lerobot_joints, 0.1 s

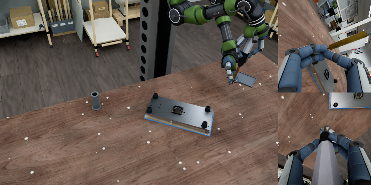R joints -5 24 100 20 -92 154, 618 -139 1089, -6 -2 -100, -78 -62 6, 19, tips 0 -17 145, 12 17 145, -12 19 145. L joints -26 19 38 141 -66 0, 606 -148 932, 72 -66 -21, -23 -52 83, 0, tips 0 4 129, 12 -4 130, -12 -5 131. Torso joints 743. Base. Camera 1071 -1044 1683, -59 44 -68, 59 81 2
{"right_j1.pos": -5.1, "right_j2.pos": 24.2, "right_j3.pos": 99.7, "right_j4.pos": 19.6, "right_j5.pos": -92.1, "right_j6.pos": 153.5, "right_grip.pos": 15, "right_thumb_x.pos": 0.0, "right_thumb_y.pos": -17.5, "right_thumb_z.pos": 144.7, "right_index_x.pos": 11.5, "right_index_y.pos": 17.1, "right_index_z.pos": 145.5, "right_middle_x.pos": -11.5, "right_middle_y.pos": 19.4, "right_middle_z.pos": 145.5, "left_j1.pos": -25.9, "left_j2.pos": 18.6, "left_j3.pos": 37.9, "left_j4.pos": 141.3, "left_j5.pos": -65.9, "left_j6.pos": -0.1, "left_grip.pos": 0, "left_thumb_x.pos": 0.0, "left_thumb_y.pos": 4.2, "left_thumb_z.pos": 128.6, "left_index_x.pos": 11.5, "left_index_y.pos": -3.7, "left_index_z.pos": 130.2, "left_middle_x.pos": -11.5, "left_middle_y.pos": -4.7, "left_middle_z.pos": 130.9, "t1.pos": 742.6, "forward.pos": 0.0, "left.pos": 0.0, "turn_left.pos": 0.0}

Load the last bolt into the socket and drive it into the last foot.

{"right_j1.pos": -4.7, "right_j2.pos": 25.1, "right_j3.pos": 98.5, "right_j4.pos": 22.5, "right_j5.pos": -93.6, "right_j6.pos": 149.9, "right_grip.pos": 3, "right_thumb_x.pos": 0.0, "right_thumb_y.pos": 10.4, "right_thumb_z.pos": 129.9, "right_index_x.pos": 11.5, "right_index_y.pos": -6.1, "right_index_z.pos": 134.6, "right_middle_x.pos": -11.5, "right_middle_y.pos": -3.5, "right_middle_z.pos": 135.6, "left_j1.pos": -25.9, "left_j2.pos": 18.6, "left_j3.pos": 37.9, "left_j4.pos": 141.3, "left_j5.pos": -65.9, "left_j6.pos": -0.1, "left_grip.pos": 0, "left_thumb_x.pos": 0.0, "left_thumb_y.pos": 3.6, "left_thumb_z.pos": 128.6, "left_index_x.pos": 11.5, "left_index_y.pos": -3.3, "left_index_z.pos": 129.8, "left_middle_x.pos": -11.5, "left_middle_y.pos": -3.8, "left_middle_z.pos": 130.4, "t1.pos": 742.7, "forward.pos": 0.0, "left.pos": 0.2, "turn_left.pos": 0.0}
